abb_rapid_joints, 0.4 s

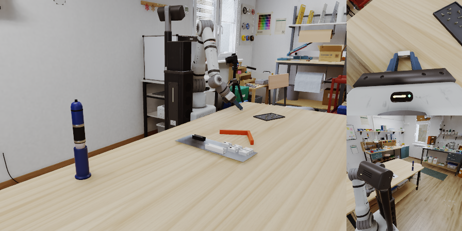R joints 126 14 139 73 47 -143, -28 -383 781, 49 -51 -71, -72 -69 0, 31. Torso joints 306. Base. Camera -1534 -1088 1147, 75 61 -25, 63 -77 0
MoveAbsJ [126.3,14.3,139.4,73.4,46.6,-143.1], vmax, fine, tool0;
g_MoveTo 30.9;
Set_torso [305.7];
Set_base [0.0,0.0,0.0];

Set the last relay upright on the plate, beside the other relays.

MoveAbsJ [126.3,12.6,139.1,71.6,47.2,-140.4], vmax, fine, tool0;
g_MoveTo 24.0;
Set_base [0.2,0.0,0.0];
